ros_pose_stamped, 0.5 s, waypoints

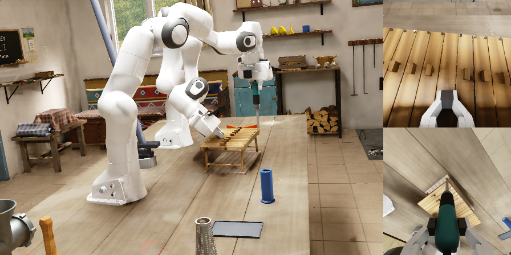R 498 174 306, 1 1 -100, 71 -70 0, 31. L 354 18 131, 73 -1 -69, -1 -100 1, 0. Camera 720 -1784 579, -26 94 -22, 97 24 -9
right_pose: {position: {x: 0.4978, y: 0.1739, z: 0.3055}, orientation: {x: -0.923, y: -0.385, z: -0.008, w: 0.002}}
right_gripper: {position: 0.0309}
left_pose: {position: {x: 0.3536, y: 0.0182, z: 0.1306}, orientation: {x: 0.918, y: -0.003, z: 0.396, w: 0.005}}
left_gripper: {position: 0.0000}

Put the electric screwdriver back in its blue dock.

right_pose: {position: {x: 0.4977, y: 0.1743, z: 0.3346}, orientation: {x: -0.923, y: -0.384, z: -0.010, w: 0.005}}
right_gripper: {position: 0.0001}
left_pose: {position: {x: 0.3532, y: 0.0194, z: 0.1257}, orientation: {x: 0.920, y: -0.004, z: 0.393, w: 0.004}}
left_gripper: {position: 0.0005}
